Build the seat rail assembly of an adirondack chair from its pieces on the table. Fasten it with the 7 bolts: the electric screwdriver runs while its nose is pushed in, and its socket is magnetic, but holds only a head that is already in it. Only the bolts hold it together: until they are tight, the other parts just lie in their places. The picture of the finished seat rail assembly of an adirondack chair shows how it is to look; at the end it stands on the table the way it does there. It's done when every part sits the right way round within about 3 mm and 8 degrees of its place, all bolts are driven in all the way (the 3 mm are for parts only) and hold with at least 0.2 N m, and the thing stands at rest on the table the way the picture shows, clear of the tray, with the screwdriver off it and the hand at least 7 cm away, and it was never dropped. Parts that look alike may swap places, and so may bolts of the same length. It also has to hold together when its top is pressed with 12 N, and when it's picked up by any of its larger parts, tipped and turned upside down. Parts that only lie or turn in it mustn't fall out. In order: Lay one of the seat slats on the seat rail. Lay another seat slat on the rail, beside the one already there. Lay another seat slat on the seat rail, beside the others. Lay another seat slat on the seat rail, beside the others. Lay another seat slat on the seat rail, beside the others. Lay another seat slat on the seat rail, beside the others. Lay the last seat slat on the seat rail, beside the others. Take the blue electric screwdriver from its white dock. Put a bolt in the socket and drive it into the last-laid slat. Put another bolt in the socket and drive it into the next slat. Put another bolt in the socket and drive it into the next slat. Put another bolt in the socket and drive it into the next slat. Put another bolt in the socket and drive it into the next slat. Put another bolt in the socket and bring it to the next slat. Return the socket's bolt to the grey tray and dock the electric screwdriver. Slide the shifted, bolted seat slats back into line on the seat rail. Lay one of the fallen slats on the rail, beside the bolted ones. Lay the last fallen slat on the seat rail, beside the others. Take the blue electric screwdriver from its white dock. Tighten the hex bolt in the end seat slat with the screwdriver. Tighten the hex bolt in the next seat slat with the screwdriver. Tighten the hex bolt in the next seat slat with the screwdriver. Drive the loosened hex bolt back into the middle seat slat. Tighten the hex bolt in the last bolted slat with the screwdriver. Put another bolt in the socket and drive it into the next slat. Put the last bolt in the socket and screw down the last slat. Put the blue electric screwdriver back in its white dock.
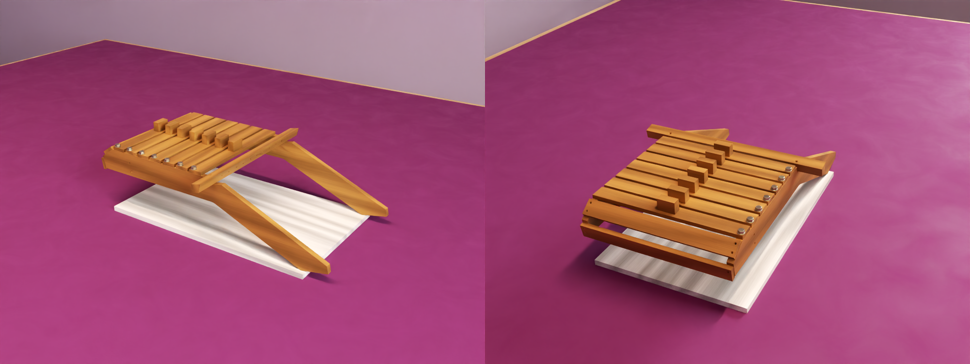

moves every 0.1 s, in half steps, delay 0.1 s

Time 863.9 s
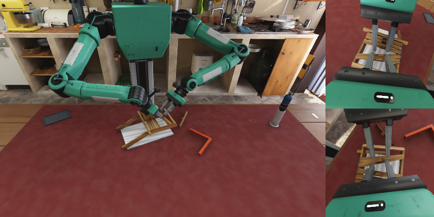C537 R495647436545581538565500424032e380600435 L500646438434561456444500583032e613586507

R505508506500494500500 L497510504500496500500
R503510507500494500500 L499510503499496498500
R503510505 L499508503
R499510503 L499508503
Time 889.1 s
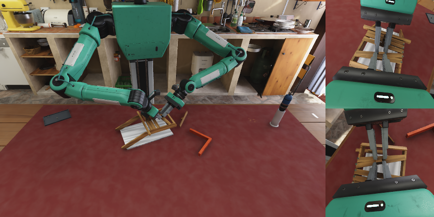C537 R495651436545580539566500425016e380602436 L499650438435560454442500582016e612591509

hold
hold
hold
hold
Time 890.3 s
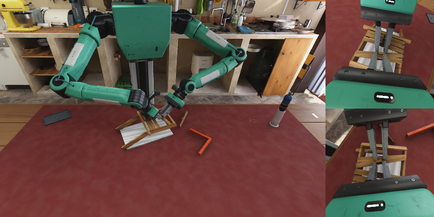C537 R495651436545580539566500425016e380602436 L499650438435560454442500582016e612591509

hold
hold
L505508506
R489496490 L508506507
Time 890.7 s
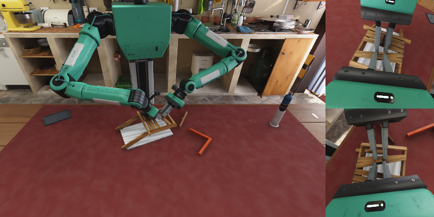C537 R495651436545580539566500425016e380602436 L499650438435560454442500582016e612591509

hold
L509506509
R486496489
R485494487
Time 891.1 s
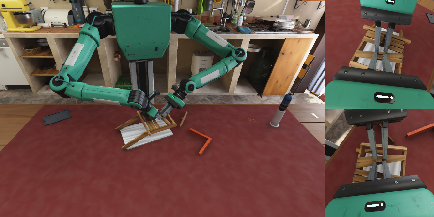C537 R495651436545580539566500425016e380602436 L499650438434560454442500582016e612591509

L510506511
hold
hold
hold
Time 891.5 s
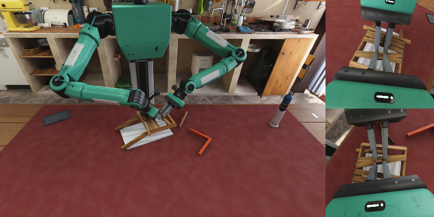C537 R495651436545580539566500425016e380602436 L499650438434559453442500582016e612591509

hold
hold
hold
hold
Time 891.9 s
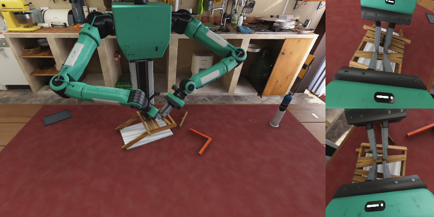C537 R495651436545580539566500425016e380602436 L499650438434559453442500582016e612591509

hold
hold
hold
hold
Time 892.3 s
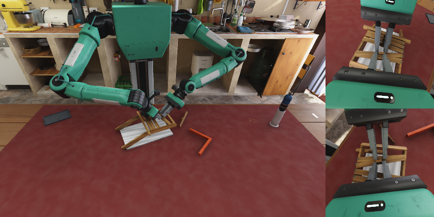C537 R495651436545580539566499425016e380602436 L499650438434559453442500582016e612591509

hold
hold
hold
hold
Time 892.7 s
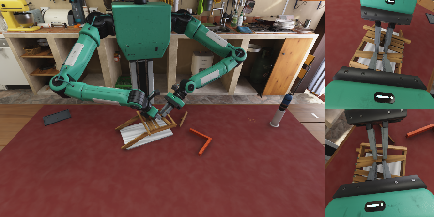C537 R495651436545580539566499425016e380602436 L499650438434559453442500582016e612591510

hold
hold
hold
hold
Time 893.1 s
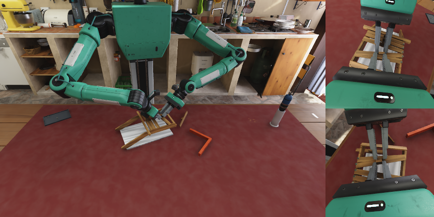C537 R495651436545580539566499425016e380602436 L499650438434559453442500582016e612591510

hold
hold
hold
hold
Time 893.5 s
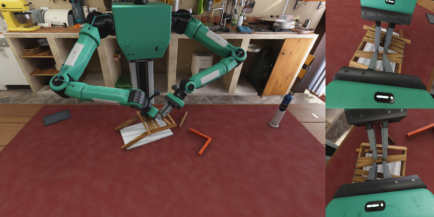C537 R495651436545580539566499425016e380602436 L499650438434559453442500582016e612591510

hold
hold
hold
hold
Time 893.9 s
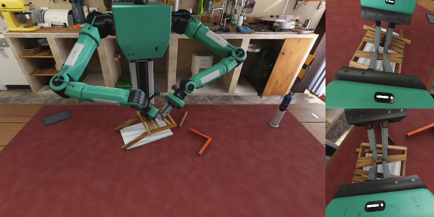C537 R495651436545580539566499425016e380602436 L499650438434559453442500582016e612591510

hold
hold
hold
hold
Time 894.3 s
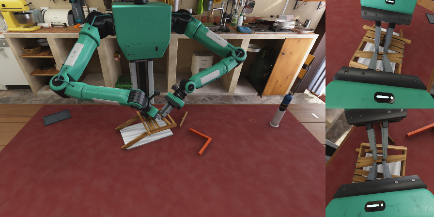C537 R495651436545580539566499425016e380602436 L499650438434559453442500582016e612591510

hold
hold
hold
hold
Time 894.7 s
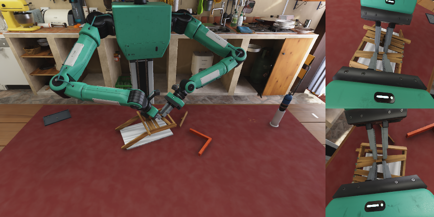C537 R495651436545580539566499425016e380602436 L499650438434559453442500582016e612591510

hold
hold
hold
hold
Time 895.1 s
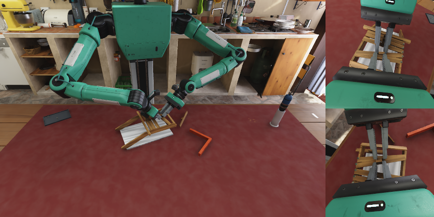C537 R495651436545580539566499425016e380602436 L499650438434559453442500582016e612591510

hold
hold
hold
hold
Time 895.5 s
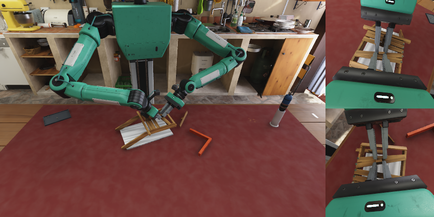C537 R495651436545580539566499425016e380602436 L499650438434559453442500582016e612591510

hold
hold
hold
hold
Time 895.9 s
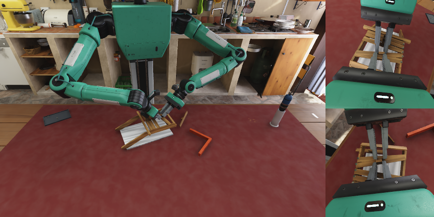C537 R495651436545580539566499425016e380602436 L499650438434559453442500582016e612591510

hold
hold
hold
hold
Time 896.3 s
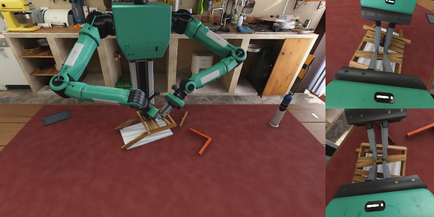C537 R495651436545580539566499425016e380602436 L499650438434559453442500582016e612591510

hold
hold
hold
hold
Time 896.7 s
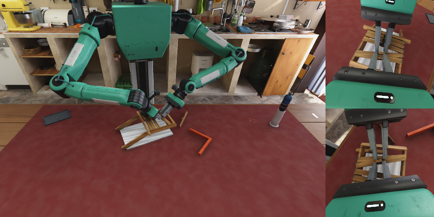C537 R495651436545580539566499425016e380602436 L499650438434559453442500582016e612591510

hold
hold
hold
hold
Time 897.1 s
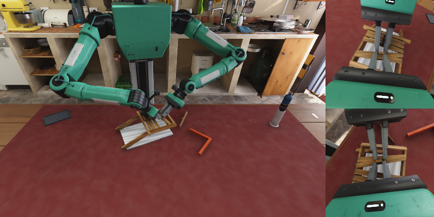C537 R495651436545580539566499425016e380602436 L499650438434559453442500582016e612591510

hold
hold
hold
hold
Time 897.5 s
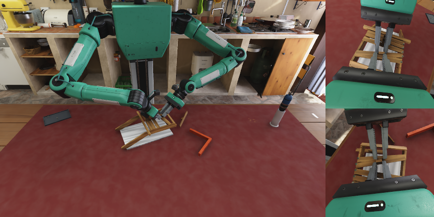C537 R495651436545580539566499425016e380602436 L499650438434559453442500582016e612591510

hold
hold
hold
hold
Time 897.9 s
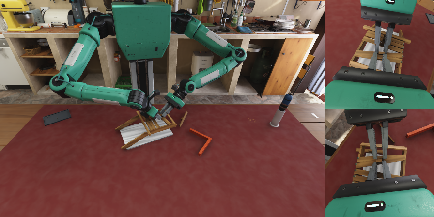C537 R495651436545580539566499425016e380602436 L499650438434559453442500582016e612591510

hold
hold
hold
hold
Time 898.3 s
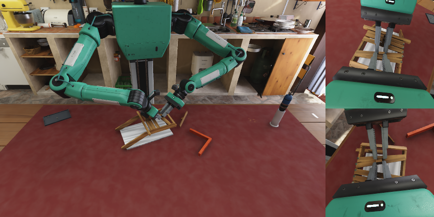C537 R495651436545580539566499425016e380602436 L499650438434559453442500582016e612591510

hold
hold
hold
hold
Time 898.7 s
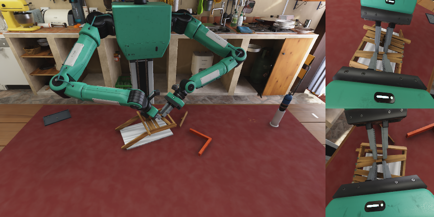C537 R495651436545580539566499425016e380602436 L499650438434559453442500582016e612591510

hold
hold
hold
hold
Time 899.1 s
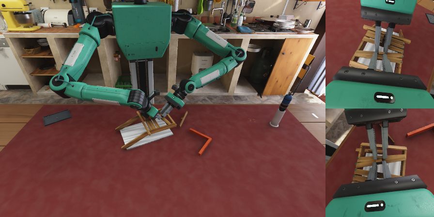C537 R495651436545580539566499425016e380602436 L499650438434559453442500582016e612591510

hold
hold
hold
hold
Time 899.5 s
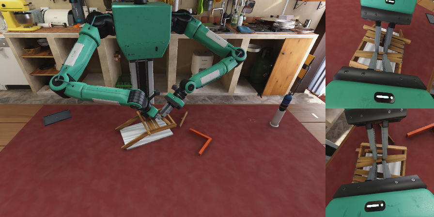C537 R495651436545580539566499425016e380602436 L499650438434559453442500582016e612591510

hold
hold
hold
L509506509
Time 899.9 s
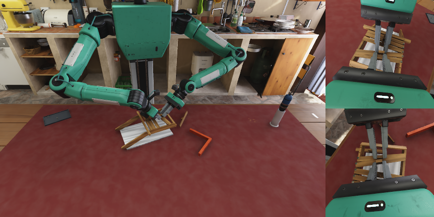C537 R494651435545581538566499425016e379601436 L500650438435560453442500581017e612591510

hold
hold
hold
hold
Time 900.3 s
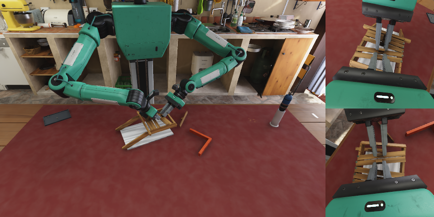C537 R494651435545581538565499424016e379601436 L500650438435560453442500581016e612591510

hold
hold
hold
hold
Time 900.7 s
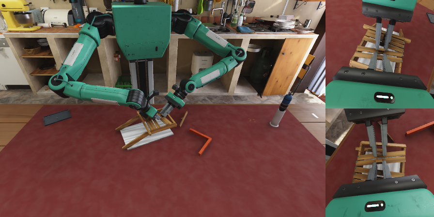C537 R494651435545581538565499424016e379601436 L500650438435560453442500581016e612591510

hold
hold
hold
hold
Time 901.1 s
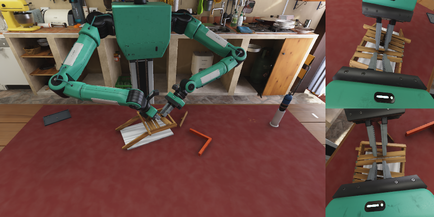C537 R494651435545581538565499424016e379601436 L500650438435560453442500581016e612591510

hold
hold
hold
hold
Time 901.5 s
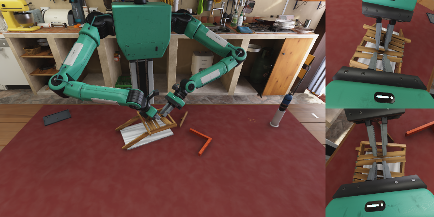C537 R494651435545581538565499424016e379601436 L500650438435560453442500581016e612591510

hold
hold
hold
hold
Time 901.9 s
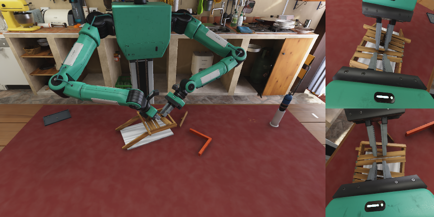C537 R494651435545581538565499424016e379601436 L500650438435560453442500581016e612591510

hold
hold
hold
hold
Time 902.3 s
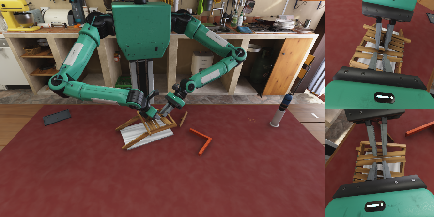C537 R494651435545581538565499424016e379601436 L500650438435560453442500581016e612591510

hold
hold
R496498495 L503508507
L506508508
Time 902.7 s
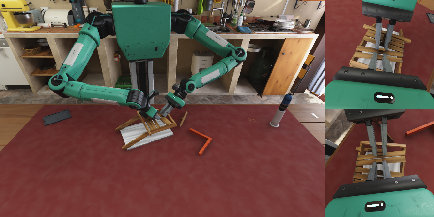C537 R494651435545581538565499424016e379601436 L500650438435560453442500581016e612591510

hold
L506508508
hold
hold
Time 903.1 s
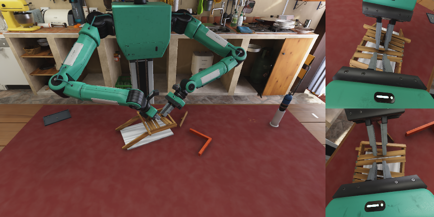C537 R494651435545581538565499424016e379602436 L500650438435560453442500581017e612591511

hold
hold
hold
hold
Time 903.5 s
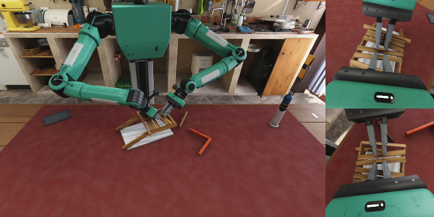C537 R494651435545581538565499424016e379602436 L500650438435560453441500581017e612591511

hold
hold
hold
hold
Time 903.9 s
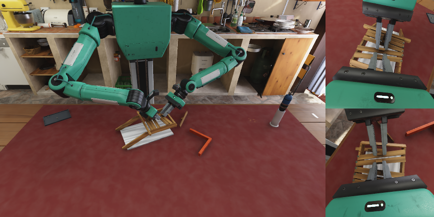C537 R494651435545581538565499424016e379602436 L500650438435560453441500581017e612591511

hold
hold
hold
hold
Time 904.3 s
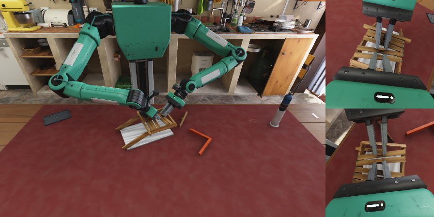C537 R494651435545581538565499424016e379602436 L500650438435560453441500581017e612591511

hold
hold
hold
hold
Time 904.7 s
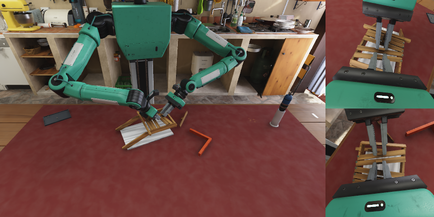C537 R494651435545581538565499424016e379602436 L500650438435560453441500581017e612591511

hold
hold
hold
hold
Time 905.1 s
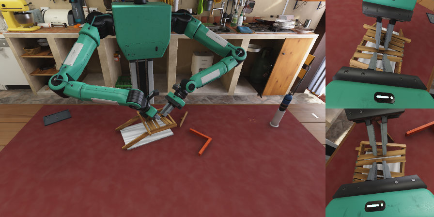C537 R494651435545581538565499424016e379602436 L500650439435560453441500581017e612591511

hold
hold
hold
hold
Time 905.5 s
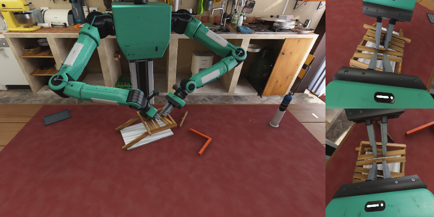C537 R494651435545581538565499424016e379602436 L500650439435560453441500581017e612591511

hold
hold
hold
hold
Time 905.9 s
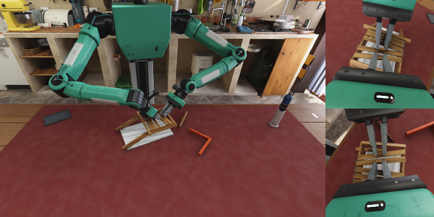C537 R494651435545581538565499424016e379602436 L500650439435560453441500581017e612591511

hold
hold
hold
hold
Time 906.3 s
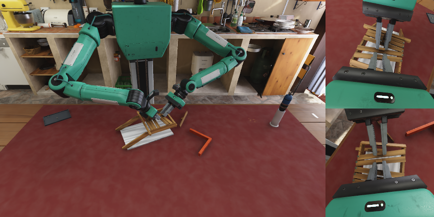C537 R494651435545581538565499424016e379602436 L500650439435560453441500581017e612591511

hold
hold
hold
hold
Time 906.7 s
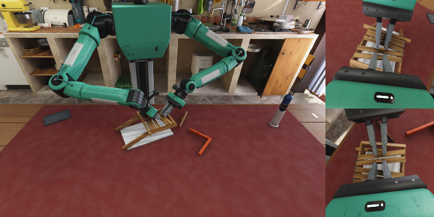C537 R494651435545581538565499424016e379602436 L500650439435560453441500581017e612591511

hold
hold
hold
hold
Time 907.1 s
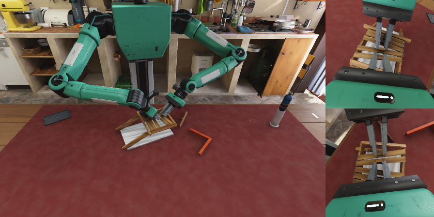C537 R494651435545581538565499424016e379602436 L500650439435560453441500581017e612591511

hold
hold
hold
hold
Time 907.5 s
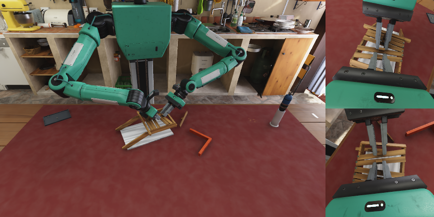C537 R494651435545581538565499424016e379602436 L500650439435560453441500581017e612591511

hold
hold
hold
hold
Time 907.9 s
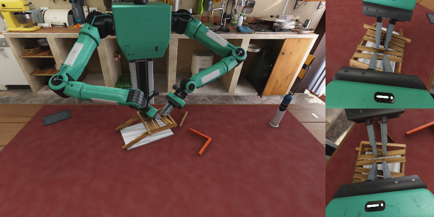C537 R494651435545581538565499424016e379602436 L500650439435560453441500581017e612591511

hold
hold
hold
hold
